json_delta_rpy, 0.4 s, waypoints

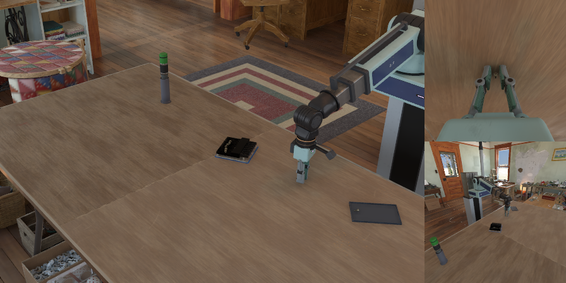R 568 -31 15, 0 0 -100, 95 31 0, 18. Base. Camera 1782 924 1040, -56 -66 -50, -76 65 -1

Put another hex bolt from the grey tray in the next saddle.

{"arm": {"position": {"x": 0.5, "y": -0.2, "z": 4.6}, "grip": 0.07}}
